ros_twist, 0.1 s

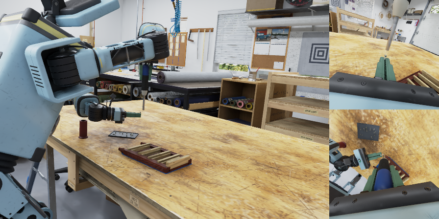R 538 -55 336, 0 0 -100, 87 -49 0, 32. L 519 -40 148, 87 -49 -4, -49 -87 2, 2. Base. Camera -310 -1119 447, 67 72 -19, 74 -67 6

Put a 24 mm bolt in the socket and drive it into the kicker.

right_twist: {linear: {x: 0.000, y: 0.000, z: 0.000}, angular: {x: 0.00, y: 0.00, z: 0.00}}
right_gripper: {position: 0.000}
left_twist: {linear: {x: 0.012, y: -0.010, z: 0.008}, angular: {x: 0.00, y: 0.00, z: 0.00}}
left_gripper: {position: 0.003}
cmd_vel: {linear: {x: 0.000, y: 0.000}, angular: {z: 0.00}}
